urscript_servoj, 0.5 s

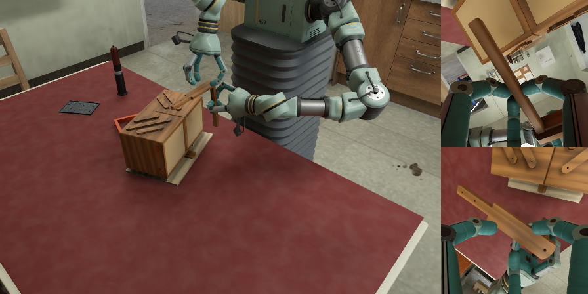R joints 109 6 -100 90 -115 90 55, 539 60 322, 29 8 -95, -95 -3 -30, 53, tips 0 -35 136, 30 17 136, -30 18 136. L joints 49 48 -62 104 -64 44 11, 479 51 231, 10 -96 -24, 99 11 -2, 11, tips 0 18 131, 10 -7 130, -9 -6 129. Torso joints 399. Base. Camera 1219 777 835, -58 -54 -61, -68 73 -1
servoj([1.8959, 0.1108, -1.7470, 1.5625, -2.0005, 1.5759, 0.9530]) # right
rq_move(160) # right
set_thumb([0.000, -0.035, 0.136]) # right
set_index([0.030, 0.017, 0.136]) # right
set_middle([-0.030, 0.018, 0.136]) # right
servoj([0.8472, 0.8356, -1.0849, 1.8110, -1.1102, 0.7750, 0.1845]) # left
rq_move(235) # left
set_thumb([0.000, 0.018, 0.131]) # left
set_index([0.010, -0.007, 0.130]) # left
set_middle([-0.009, -0.006, 0.129]) # left
set_torso([0.399])
set_base([0.000, 0.000, 0.0000])

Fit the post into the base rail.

servoj([1.8484, 0.1220, -1.7581, 1.5774, -2.0335, 1.5340, 0.9843]) # right
rq_move(159) # right
set_index([0.030, 0.017, 0.135]) # right
set_middle([-0.030, 0.017, 0.136]) # right
servoj([0.8465, 0.8363, -1.0840, 1.8120, -1.1098, 0.7748, 0.1831]) # left
rq_move(255) # left
set_thumb([0.000, 0.008, 0.125]) # left
set_index([0.011, 0.001, 0.128]) # left
set_middle([-0.008, 0.002, 0.126]) # left
set_base([0.000, 0.000, -0.0002])
